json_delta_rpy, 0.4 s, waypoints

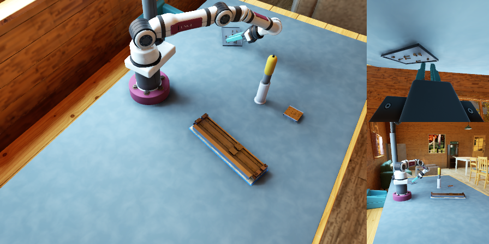R 142 459 33, -79 5 -61, -6 -100 0, 13. Camera 606 -670 946, -33 51 -80, 84 55 0

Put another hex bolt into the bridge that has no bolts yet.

{"arm": {"position": {"x": -3.2, "y": 1.6, "z": -8.0}, "rotation": {"roll": 0.0, "pitch": 0.0, "yaw": -0.5}, "grip": 0.13}}
